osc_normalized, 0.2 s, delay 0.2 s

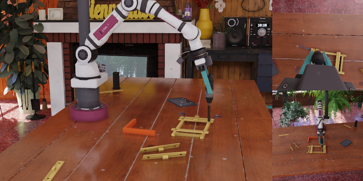R 539 -35 153, 32 2 -95, -6 -100 -4, 33. Camera 556 -1611 514, -20 95 -23, 98 20 -1

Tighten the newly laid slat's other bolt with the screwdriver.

[-0.026, -0.072, -0.009, 0.128, -0.030, -0.009, 0.99]
